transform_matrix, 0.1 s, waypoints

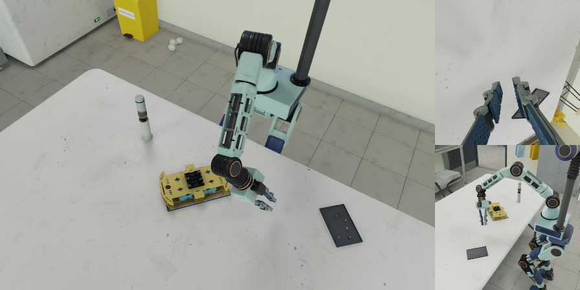R 497 277 839, -35 45 -83, -94 -10 34, 22. Base. Camera 1087 396 1830, -55 -31 -77, -52 85 3
matrix: -0.067 -0.935 -0.347 0.497 -0.889 -0.102 0.446 0.277 -0.452 0.338 -0.825 0.839; gripper: 0.022
base: 0.000 0.000 0.000

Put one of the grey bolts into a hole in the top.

matrix: 0.088 -0.898 -0.431 0.478 -0.739 -0.348 0.576 0.372 -0.668 0.268 -0.695 0.824
